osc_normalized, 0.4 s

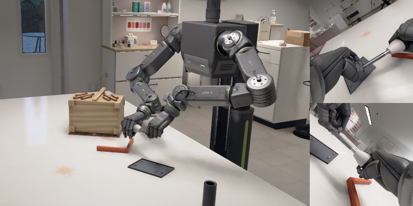R 494 103 67, 43 25 -87, 79 36 50, 0, tips 13 40 101, 19 45 103, 5 27 97, -11 39 103, -24 40 91. L 451 218 94, 5 -22 -97, -98 -21 0, 0, tips 15 -35 90, 16 -45 92, 5 -37 52, -9 -37 47, -19 -35 42. Base. Camera 1152 1484 622, -47 -84 -26, -88 48 4

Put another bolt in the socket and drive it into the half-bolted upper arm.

[0.005, -0.041, 0.006, 0.000, 0.000, 0.000, 1.00, 0.000, 0.000, 0.000, 0.000, 0.000, 0.000, 0.000, 0.000, 0.000, 0.000, 0.000, 0.000, 0.006, 0.001, -0.002, 0.000, 0.000, 0.000, 0.000, 0.000, 0.000, 1.00, 0.000, 0.000, 0.000, 0.000, 0.000, 0.000, 0.000, 0.000, 0.000, 0.000, 0.000, 0.000, 0.000, 0.000, 0.000, 0.000, 0.000, 0.000]
